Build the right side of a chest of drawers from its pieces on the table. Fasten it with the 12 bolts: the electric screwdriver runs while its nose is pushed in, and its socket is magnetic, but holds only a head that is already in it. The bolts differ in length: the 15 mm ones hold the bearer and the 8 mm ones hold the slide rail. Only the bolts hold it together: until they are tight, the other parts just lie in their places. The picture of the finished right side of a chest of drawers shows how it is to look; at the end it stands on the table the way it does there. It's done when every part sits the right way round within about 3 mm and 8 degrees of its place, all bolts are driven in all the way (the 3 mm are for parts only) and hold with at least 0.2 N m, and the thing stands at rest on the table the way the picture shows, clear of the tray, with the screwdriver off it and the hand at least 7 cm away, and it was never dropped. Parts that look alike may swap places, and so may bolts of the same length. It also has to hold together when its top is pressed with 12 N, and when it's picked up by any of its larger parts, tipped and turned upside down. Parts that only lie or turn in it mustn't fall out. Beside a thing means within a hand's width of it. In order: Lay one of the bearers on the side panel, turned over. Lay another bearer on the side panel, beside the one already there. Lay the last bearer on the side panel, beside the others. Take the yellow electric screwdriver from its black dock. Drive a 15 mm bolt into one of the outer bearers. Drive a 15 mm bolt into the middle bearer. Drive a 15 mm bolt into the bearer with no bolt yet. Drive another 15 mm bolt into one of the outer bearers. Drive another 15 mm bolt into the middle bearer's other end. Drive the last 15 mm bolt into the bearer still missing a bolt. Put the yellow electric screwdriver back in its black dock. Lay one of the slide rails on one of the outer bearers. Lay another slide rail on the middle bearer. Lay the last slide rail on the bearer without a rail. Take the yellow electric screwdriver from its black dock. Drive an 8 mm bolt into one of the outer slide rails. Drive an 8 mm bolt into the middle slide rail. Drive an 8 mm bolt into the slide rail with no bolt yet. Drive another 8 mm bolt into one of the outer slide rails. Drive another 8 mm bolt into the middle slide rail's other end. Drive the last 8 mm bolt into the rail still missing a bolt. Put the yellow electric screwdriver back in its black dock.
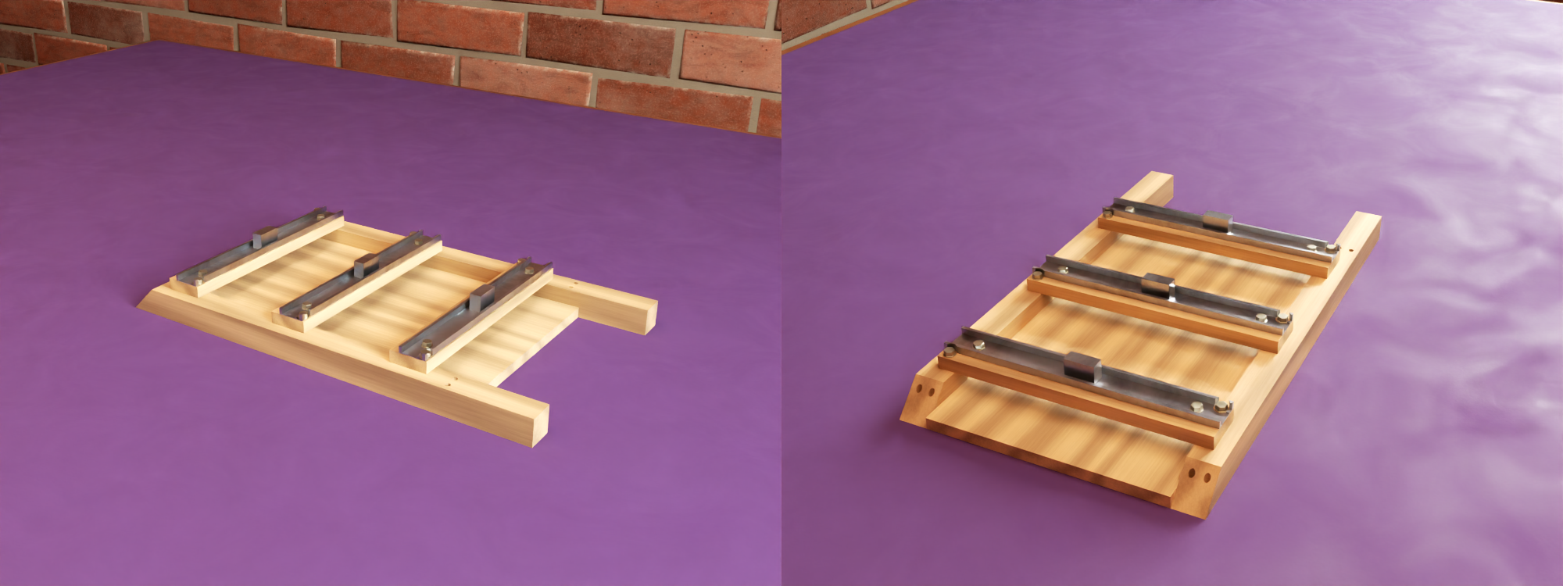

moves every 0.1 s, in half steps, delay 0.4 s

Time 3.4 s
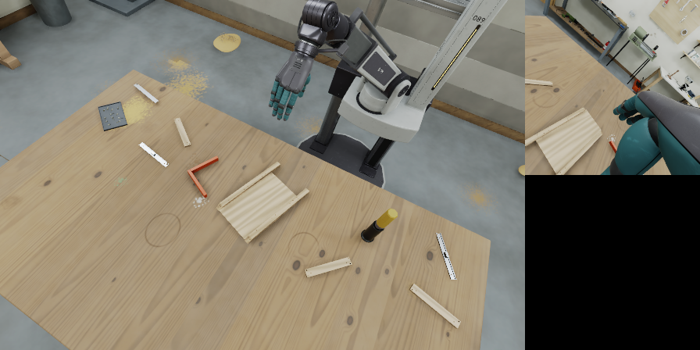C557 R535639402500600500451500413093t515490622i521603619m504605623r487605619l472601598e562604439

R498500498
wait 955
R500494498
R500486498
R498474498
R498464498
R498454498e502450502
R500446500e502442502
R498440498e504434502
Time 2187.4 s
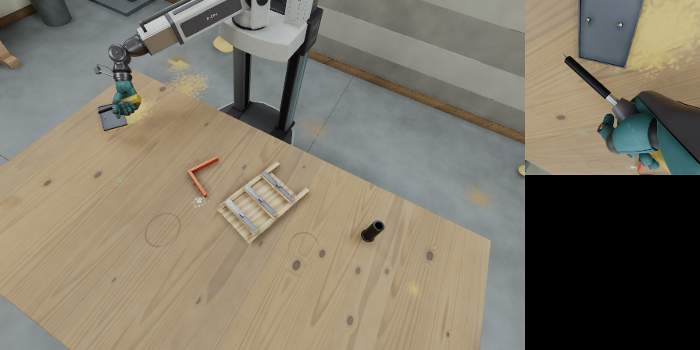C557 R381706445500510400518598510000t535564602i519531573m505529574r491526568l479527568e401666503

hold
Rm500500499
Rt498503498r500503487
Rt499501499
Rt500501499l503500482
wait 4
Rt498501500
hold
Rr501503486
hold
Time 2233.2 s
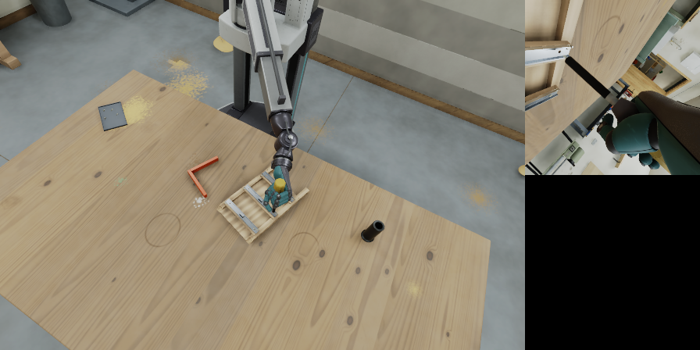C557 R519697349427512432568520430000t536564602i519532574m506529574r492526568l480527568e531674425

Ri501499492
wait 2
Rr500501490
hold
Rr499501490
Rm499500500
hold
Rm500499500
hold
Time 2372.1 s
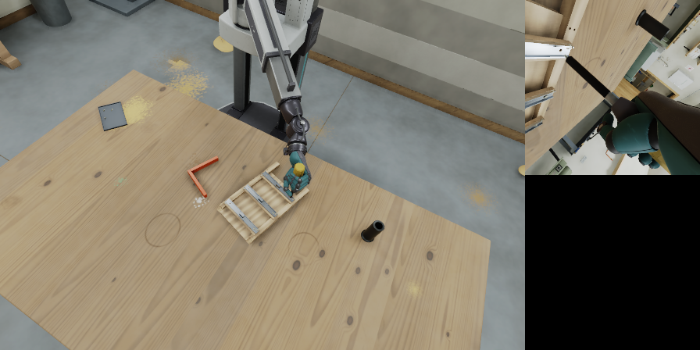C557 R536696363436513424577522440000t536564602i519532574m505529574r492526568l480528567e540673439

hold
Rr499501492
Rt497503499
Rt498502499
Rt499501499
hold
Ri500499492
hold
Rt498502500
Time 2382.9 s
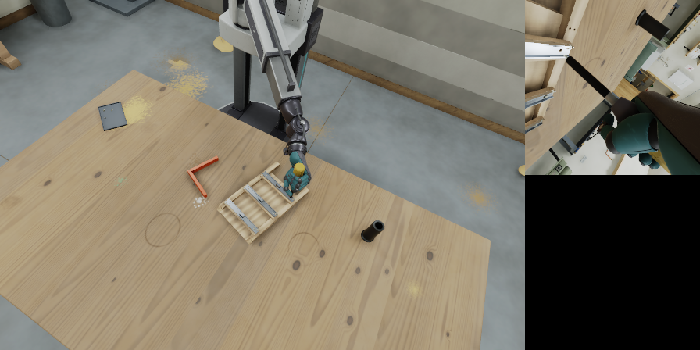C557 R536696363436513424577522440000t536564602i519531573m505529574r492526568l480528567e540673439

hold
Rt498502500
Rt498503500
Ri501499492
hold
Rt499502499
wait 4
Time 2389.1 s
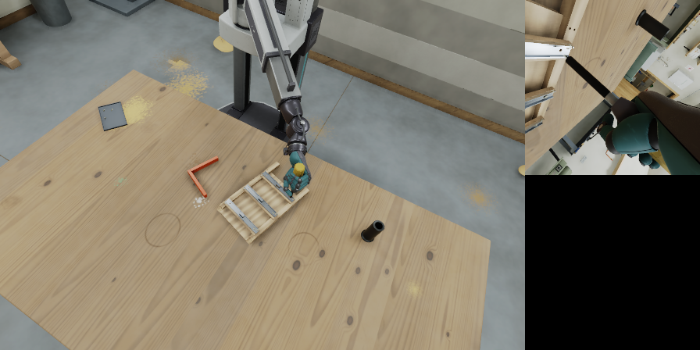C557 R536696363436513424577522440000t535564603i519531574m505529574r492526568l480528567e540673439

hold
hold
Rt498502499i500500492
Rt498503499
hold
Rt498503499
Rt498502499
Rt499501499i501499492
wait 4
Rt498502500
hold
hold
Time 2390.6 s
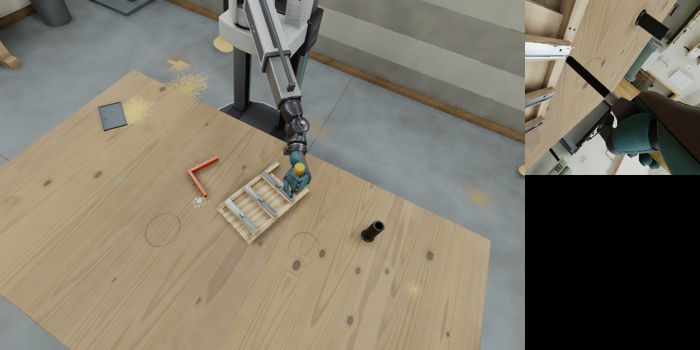C557 R536696363436513424577522440000t536564602i519532573m505529574r492526568l480528567e540673439

Rt498503499i502499492
Rt499502499
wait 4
Rt498502499
Rt497502499
Ri501499493
Rt497503498
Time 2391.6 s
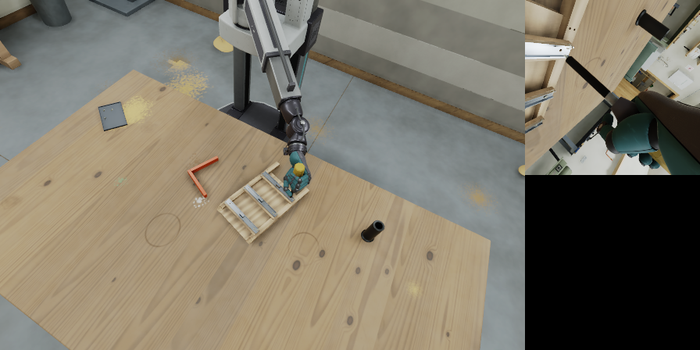C557 R536696363436513424577522440000t536564603i519531573m505529574r492526568l480528567e540673439

Rt497503498
hold
Rt498502499
Rt499501500i500499492
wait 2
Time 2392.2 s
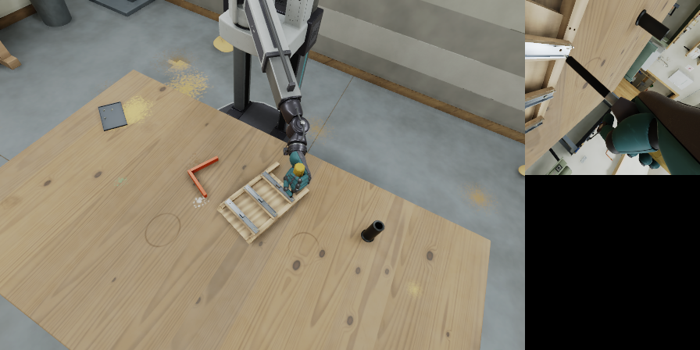C557 R536696363436513424577522440000t536564602i519532573m505529574r492526568l480528567e540673439

hold
hold
Rt498502499
hold
Ri501499493
hold
Rt499501499
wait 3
Rt498502500
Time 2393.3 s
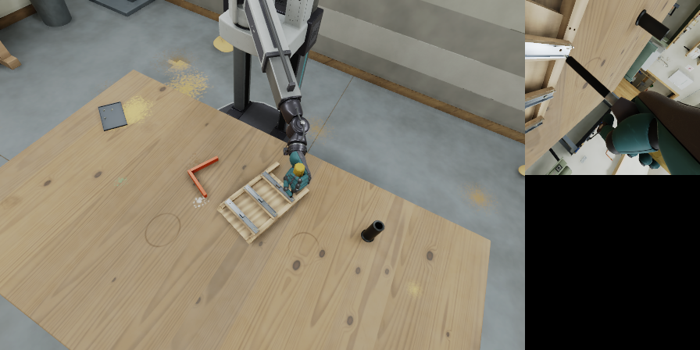C557 R536696363436513424577522440000t535564602i519532574m505529574r492526568l480528567e540673439

hold
Rt498503499
Ri502499492
hold
Rt499502499
Rt499501499
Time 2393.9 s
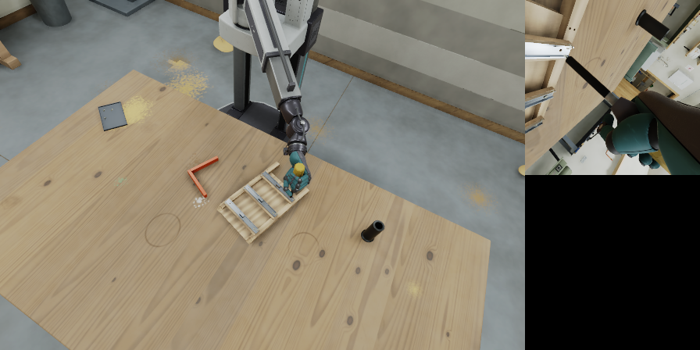C557 R536696363436513424577522440000t536564602i520531573m505529574r492526568l480528567e540673439

hold
hold
Rt498502499
Ri501499493
Rt497503499
hold
Ri500499492
Rt497503499
hold
Rt499501499r501500493
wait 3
Rr500500493
Ri501499493
Rt498502500
hold
Rt498503499r499500493
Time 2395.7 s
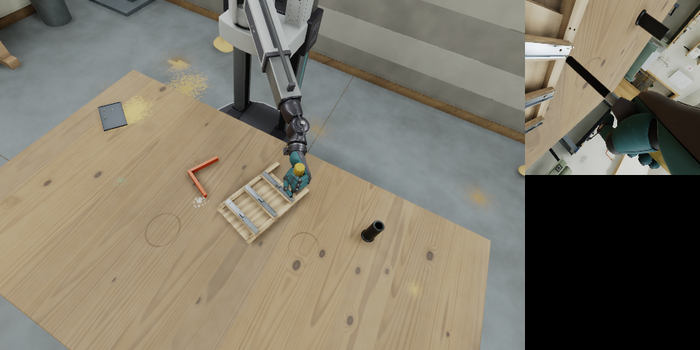C557 R536696363436513424577522440000t535564603i519531574m505529574r492526568l480528567e540673439

Ri502499493
Rt499502499
hold
Rt499501499
hold
hold
Rt498502499r500501493
Ri501499492
Rt497503499
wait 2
Rt497503499i500499492
Rt498502499
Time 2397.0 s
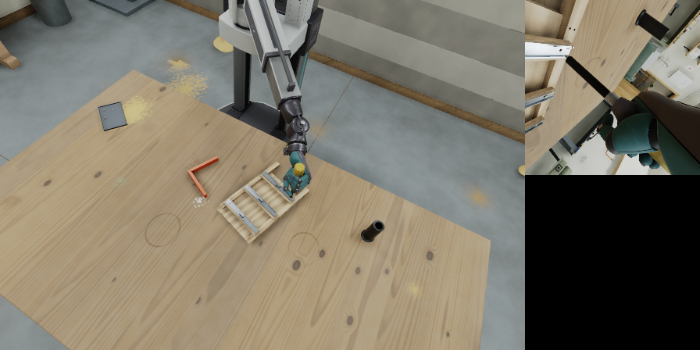C557 R536696363436513424577522440000t535564602i519531574m505529574r492526568l480528567e540673439

hold
Rt499501499
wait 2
Ri501499492
hold
Rt499502499l503501485
Rr501501493
Rt498503499
hold
Ri502499493
Rt499502500
Rt499501500r499501492
Rl502501486
hold
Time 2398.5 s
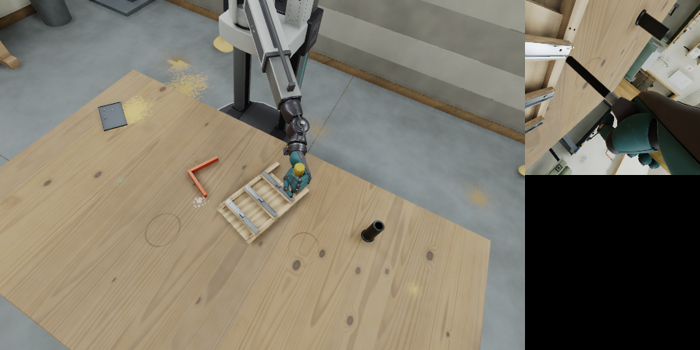C557 R536696363436513424577522440000t536564603i519531574m505529574r492526568l480528567e540673439

Rt498502499
Ri501499492
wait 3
Rr500500493
Rt498503498i500499492
Rt497503498
hold
hold
Rt499502499
Rt499501500
hold
hold
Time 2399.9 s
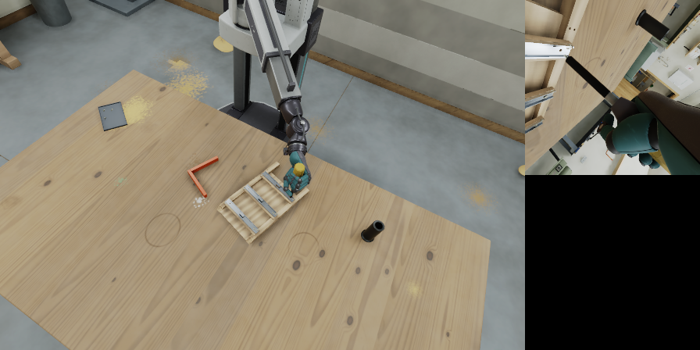C557 R536696363436513424577522440000t536564603i519531574m505529574r492526568l480528567e540673439

Ri501499492l502500485
hold
hold
hold
Ri502499492
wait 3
Rt498502499
Rt498503498l503501485
hold
Rt497503498i501499492
hold
Rt497503498
Rt497503499
Rt499502500
Rt499501500
hold
hold
Rl502500485
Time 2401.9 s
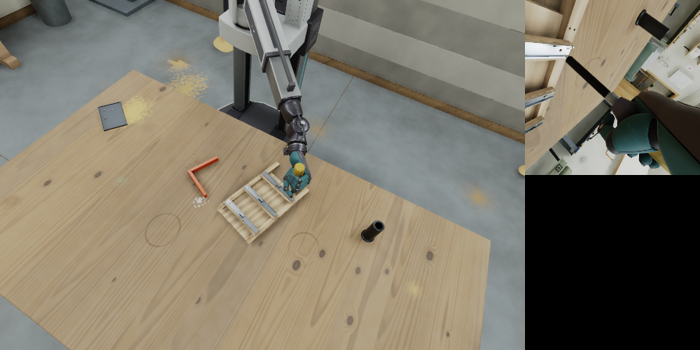C557 R536696363436513424577522440000t536564602i519531574m505529574r492526568l480528567e540673439

hold
Rt498502499
hold
Rt498503499
hold
Rt497503498
Rt498502499
Rt499501499i500499492
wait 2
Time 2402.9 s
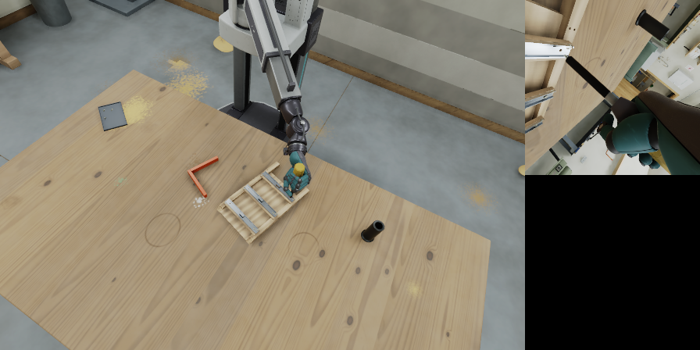C557 R536696363436513424577522440000t535564602i519531574m505529574r492526568l480528567e540673439

hold
Rt498502499
hold
Rt498503499i501499492
Rt498503499
hold
Rt499502499l503501484
Rt499501499
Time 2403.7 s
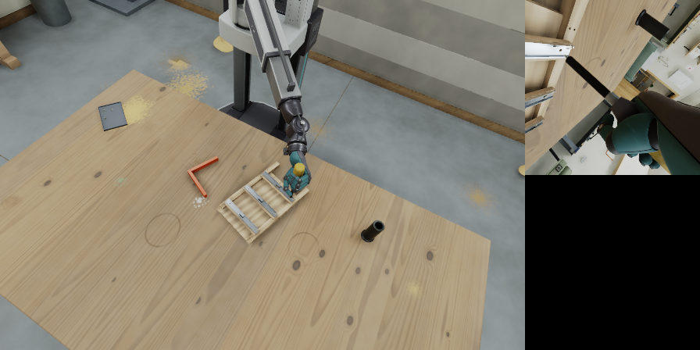C557 R536696363436513424577522440000t535564602i519531573m505529574r492526568l480528567e540673439

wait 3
Ri502499493
Rt498502500
hold
Rt497503499r500501493
hold
hold
Rt498502499i501499492
Rt499502499
hold
Rt499501499
Rt498502499l502500485
hold
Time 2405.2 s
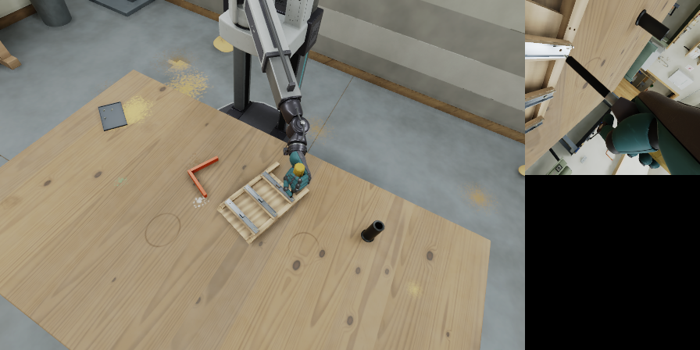C557 R536696363436513424577522440000t536564602i519531574m505529574r492526568l480528567e540673439

hold
Rt497503499
Ri500499492
hold
Rt498502499
Rt499501499
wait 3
Rt499502499i501499492l503501484
hold
Rt498503499r500500492
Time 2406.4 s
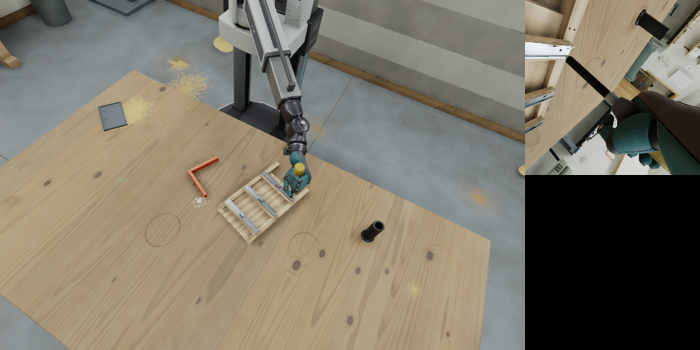C557 R536696363436513424577522440000t535564602i519531573m505529574r492526568l480528567e540673439

hold
Ri502499493
Rt499502499
Rt499501499l502500484
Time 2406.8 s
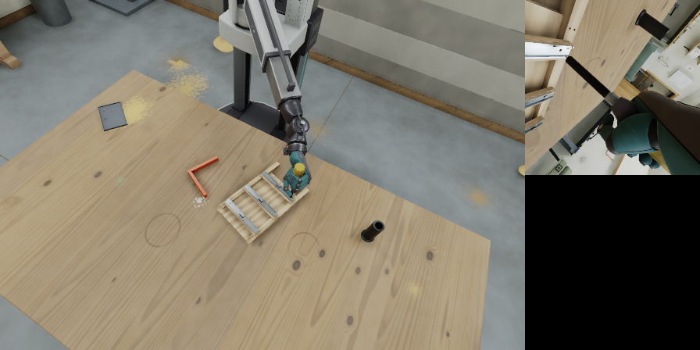C557 R536696363436513424577522440000t536564602i519531573m505529574r492526568l480528567e540673439

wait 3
Rt498502500
Ri501499492
Rt497503499
hold
Rr499501493
Rt498502499i500499492
hold
Rt499501499
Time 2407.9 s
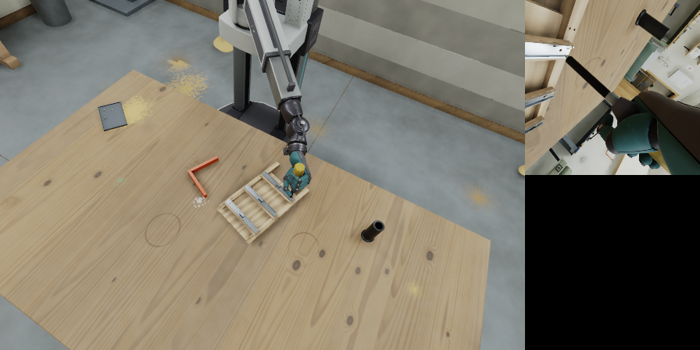C557 R536696363436513424577522440000t535564602i519531573m505529574r491526568l480527567e540673439

Rr500501493
hold
Rl503501485
Rt498502499
Ri501499493
Rt498503499
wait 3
Rt499501499
hold
Ri502499493
Rr500500493
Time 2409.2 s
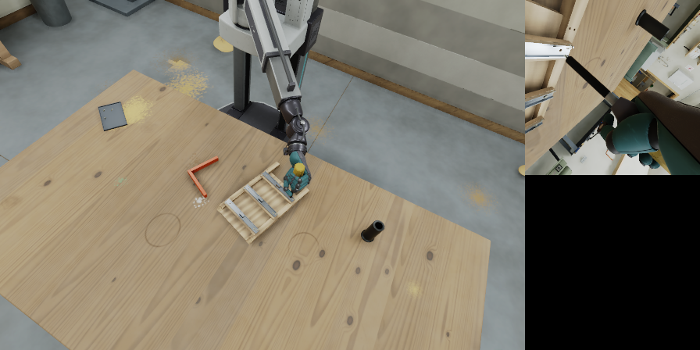C557 R536696363436513424577522440000t535564602i519531574m505529574r491526568l480528567e540673439

Rt498502500
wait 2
Rt497503499
hold
Rt497504498i501500492r501501493
Rt498502499
Rt499502499
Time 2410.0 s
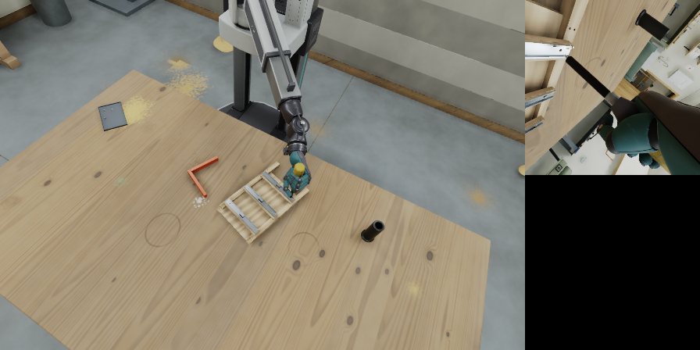C557 R536696363436513424577522440000t535564603i519531574m505529574r492526568l480528567e540673439

Rt499501499
Rr500500493l502500485
hold
Rt498502499i500499493r499500493
hold
hold
Rt497503499
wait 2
Rt499501499
hold
R500500502i501499492
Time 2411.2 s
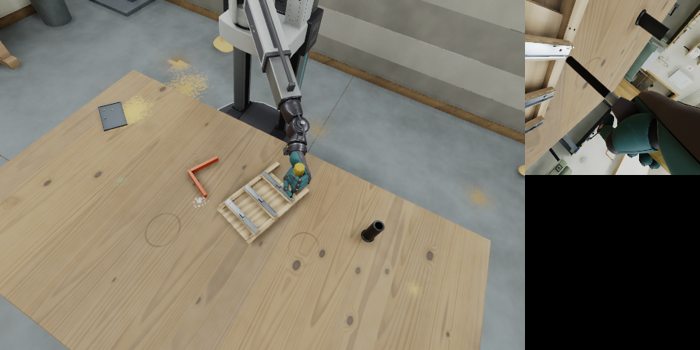C557 R536696363436513424577522440000t535564602i519532574m505529574r491526568l480527567e540673439

R500502502l503501485
R500502502
R498502500i502499493
R498502500t499502500r500501493
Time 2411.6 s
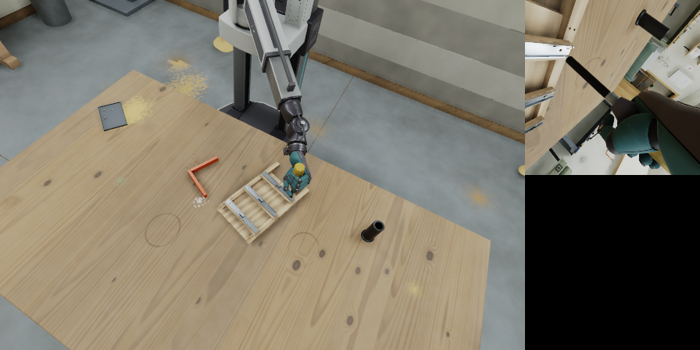C557 R536696363436513424577522440000t535564602i519532573m505529574r491526568l480527567e540673440

R496502500
R496502500t498503499
hold
Rt497504498
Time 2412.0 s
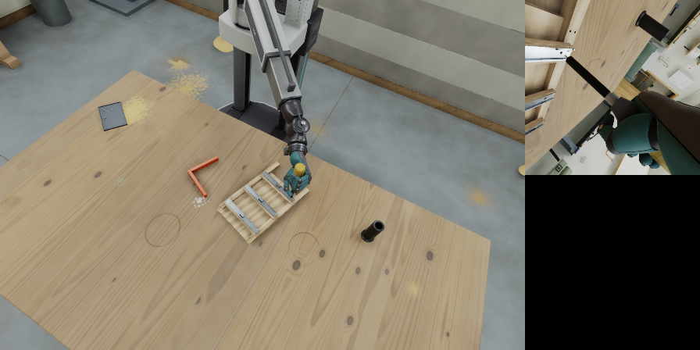C557 R536697363436514424577522440000t536564602i519532574m505529574r492526568l480528567e540673440

Rt498502499
hold
Rt499501499i501498492l502501485
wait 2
Rt498502499
hold
Rt497503499
hold
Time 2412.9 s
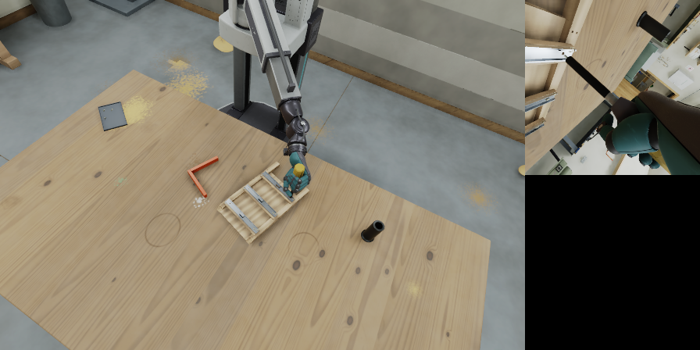C557 R536698363436513424577522440000t536564602i519532574m505529574r492526568l480528567e540674440

Ri500499492
hold
Rt499502499
hold
hold
hold
hold
Ri501499493
hold
Rr500500493
hold
hold
hold
hold
hold
Ri502500493
hold
hold
hold
Rt498502499
hold
Rt497503499i501499492
hold
hold
Rt498502499
hold
Rt499501499i500499492
hold
hold
hold
Rt498502499
hold
Rt498503499
Rt498503499
Rt497503499i501499493
Rt498502499
Rt499501499r500501493
hold
hold
hold
hold
Rt498502499i502499493
hold
Rt498503499
hold
Rt499502500
hold
hold
Rt498502499i501499492
hold
hold
hold
hold
Ri500499492
hold
Rr500500493
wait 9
Ri501498493
hold
hold
hold
hold
hold
hold
hold
Ri501499492
hold
hold
Rr499501493
hold
hold
hold
hold
hold
hold
Rr500500493
hold
hold
hold
hold
hold
Ri502500493
Rr501501493
hold
hold
hold
Ri501499492
Rt497503498
Rr500500493
Rr499500493
Rt497503498
hold
Rt497504498i500499492
hold
Rt498502499
Rt499501500
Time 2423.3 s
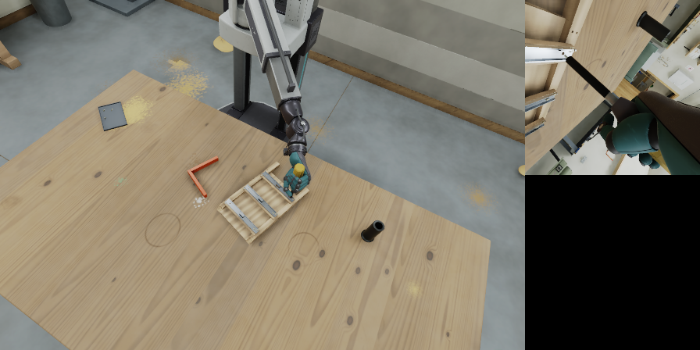C557 R536698363436513424577522440000t535564602i519532573m505529574r491526568l480528567e540674440

hold
Rt500501500i501499492
hold
hold
hold
Ri501499492
Rr500501493
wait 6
Ri502498493
hold
hold
R498500502
Ri501499492
R498502502
R498504500r501500493
R498504500
R496504500i500499492
hold
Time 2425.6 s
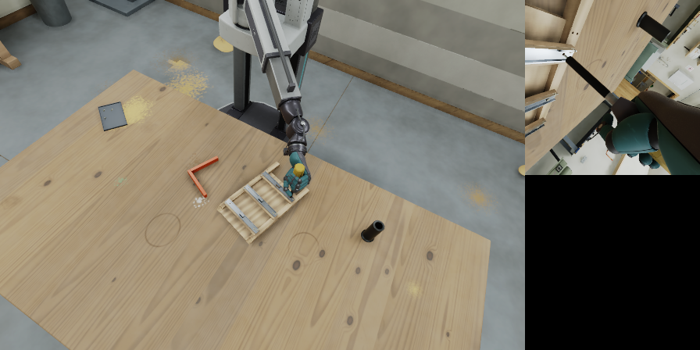C557 R536698363436513424577522440000t536564602i520531574m505529574r492526568l480528567e540674440

R498502500
R500502498r500500493
R500504498
R498504500
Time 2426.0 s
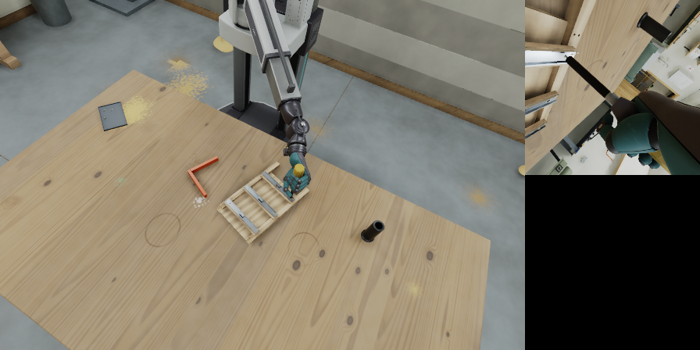C557 R536699364436513424577522440000t536564602i519531574m505529574r492526568l480528567e540675440

R498498500r499500494
hold
hold
hold
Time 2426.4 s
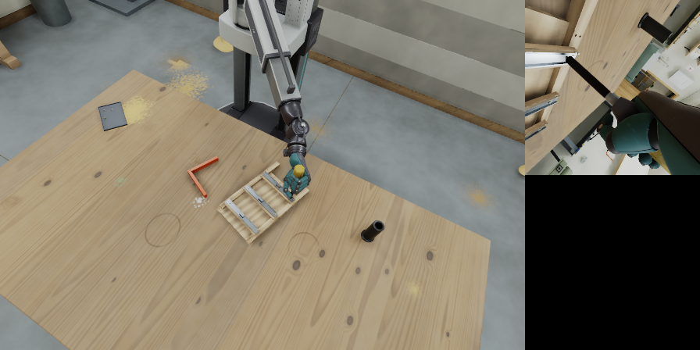C557 R536699363436514424577522440000t536564603i519531573m505529574r492526568l480528567e540675440

hold
hold
hold
Rr500501493
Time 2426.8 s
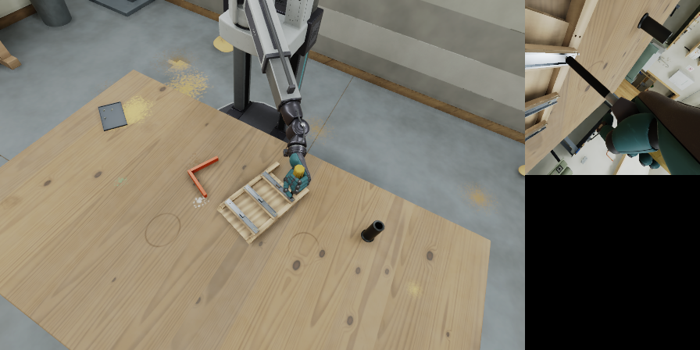C557 R536699363436514424577522440000t536564603i519531573m505529574r491526568l480528567e540675440

hold
hold
Ri501499493
hold
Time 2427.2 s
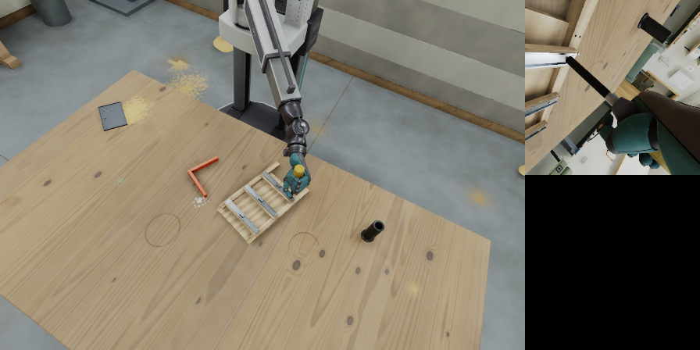C557 R536699363436514424577522440000t536564603i519531573m505529574r491526568l480528567e540675440

hold
hold
hold
hold
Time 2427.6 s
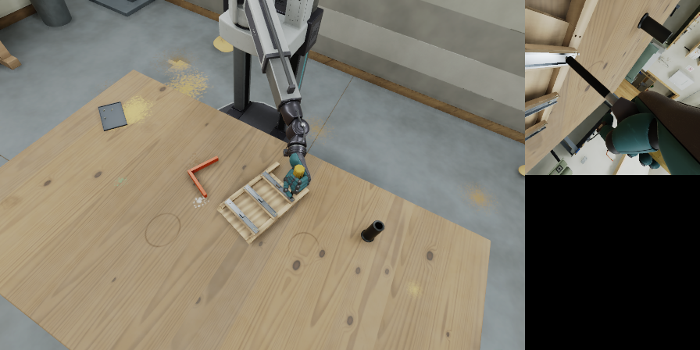C557 R536699363436514424577522440000t536564603i519531573m505529574r492526568l480528567e540675440

hold
hold
hold
hold
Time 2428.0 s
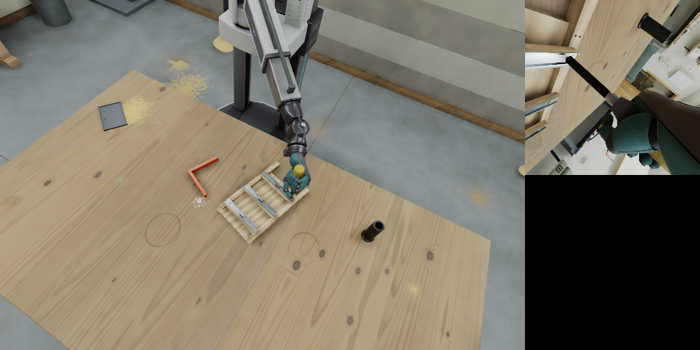C557 R536699363436514424577522440000t536564603i519531573m505529574r492526568l480528567e540675440

hold
hold
Rr501501494
Ri501500493
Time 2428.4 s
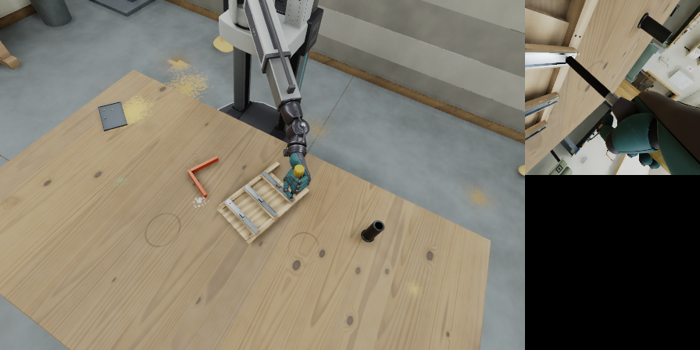C557 R536699363436514424577522440000t536564603i519531573m505529574r492526568l480528567e540675440

hold
hold
hold
Rr500500493
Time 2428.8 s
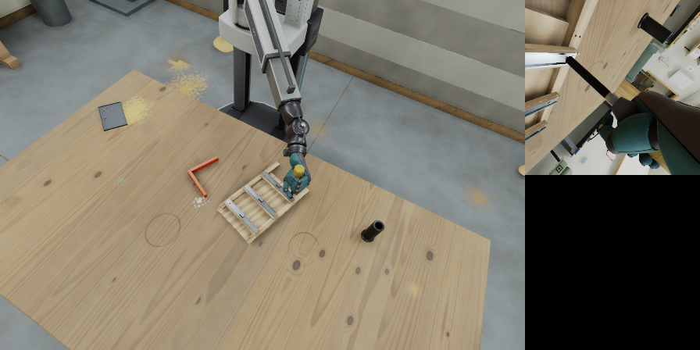C557 R536699363436514424577522440000t536564603i519531573m505529574r492526568l480528567e540675440

Rr499500493
Ri501499493
hold
hold
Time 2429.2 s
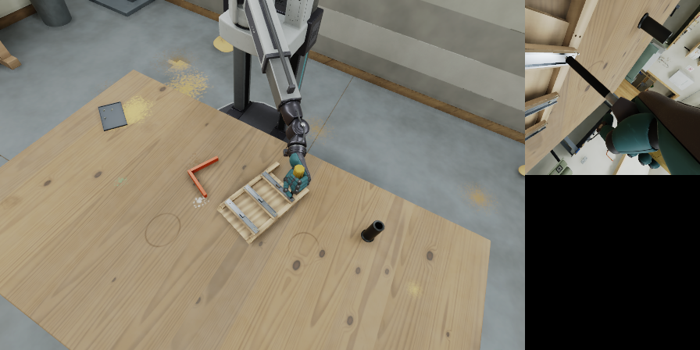C557 R536699363436514424577522440000t536564603i519532573m505529574r492526569l480528567e540675440

hold
hold
hold
hold
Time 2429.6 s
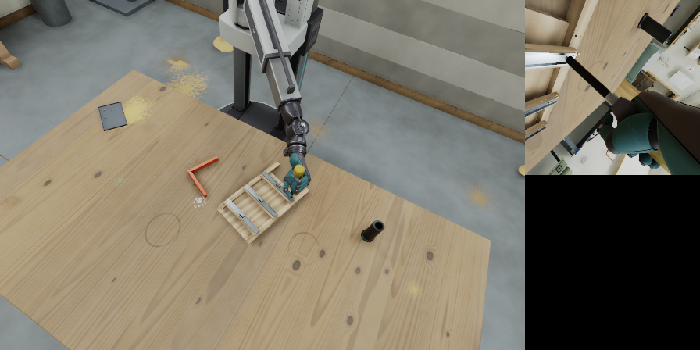C557 R536699363436514424577522440000t536564603i519532573m505529574r491526568l480528567e540675440

hold
Rl502500484
hold
hold
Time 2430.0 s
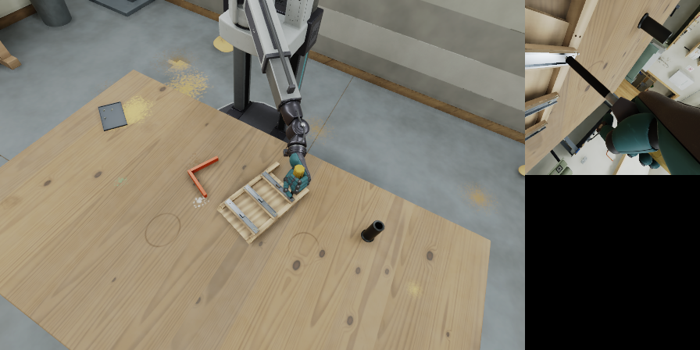C557 R536699363436514424577522440000t536564603i519532573m505529574r491526568l480528567e540675440

hold
hold
hold
Rr500501493
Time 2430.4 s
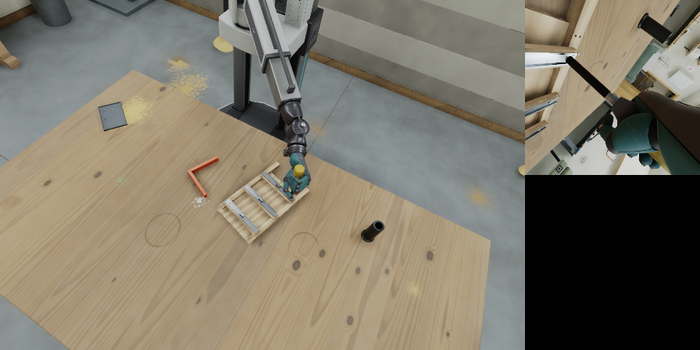C557 R536699363436514424577522440000t536564603i519532573m505529574r491526568l480527567e540675440

hold
Rl503501484
Ri500499493
hold
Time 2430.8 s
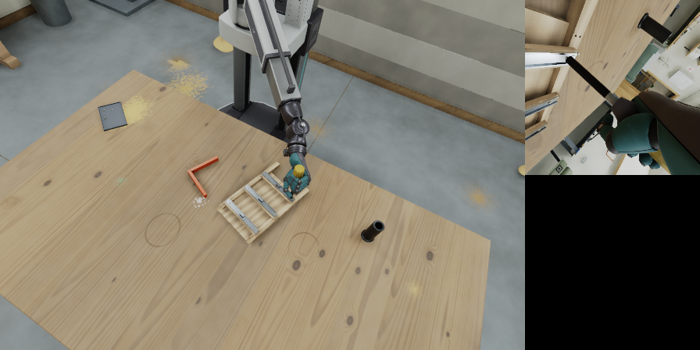C557 R536699363436514424577522440000t536564603i519532573m505529574r491526568l480527567e540675440

hold
hold
Rt498502499
hold
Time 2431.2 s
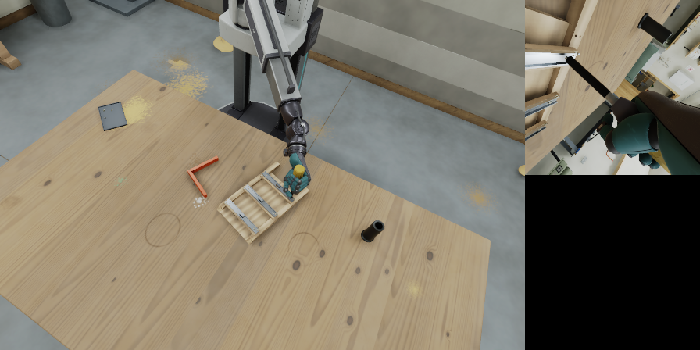C557 R536699363436514424577522440000t536564603i519532573m505529574r492526568l480528567e540675440

hold
hold
Rt498503499i501499493
hold
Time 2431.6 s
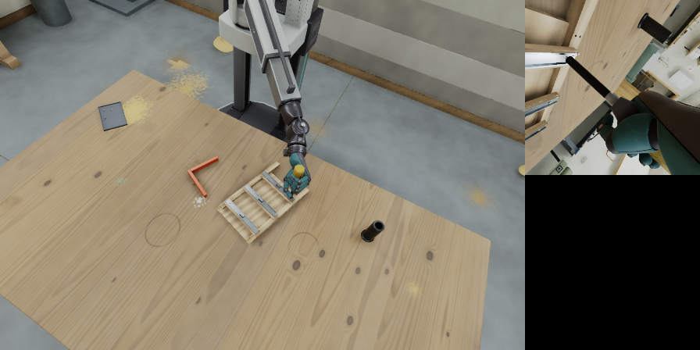C557 R536699363436514424577522440000t536564603i519532573m505529574r492526568l480528567e540675440

Rt497503498
Rt498502499
Rt499501499
Ri501498493l502500485
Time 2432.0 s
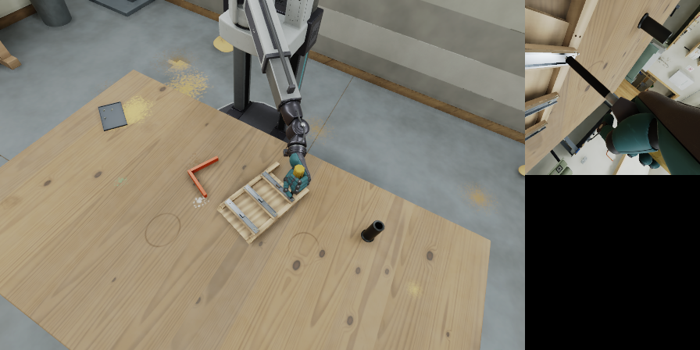C557 R536699363436514424577522440000t536564603i519532573m505529574r492526568l480528567e540675440

hold
hold
hold
hold
